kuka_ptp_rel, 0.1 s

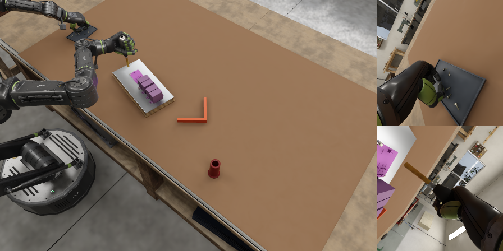R joints 100 57 -109 116 7 -84 11, 571 -379 969, 41 -91 -11, 90 42 -10, 0, tips 36 65 102, 20 36 70, 6 35 70, -9 30 66, -22 29 63. L joints 81 34 -96 83 49 -52 40, 625 158 760, 11 18 -98, -93 37 -4, 1, tips 18 -35 106, 18 -59 108, 6 -44 74, -10 -40 66, -21 -39 59. Torso joints 298. Base. Camera -36 -1171 1863, 42 35 -84, 64 -77 0

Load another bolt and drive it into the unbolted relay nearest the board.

L: PTP_REL {A1 -0.24, A2 -0.21, A3 -0.01, A4 -0.37, A5 -0.15, A6 0.21, A7 0.00}
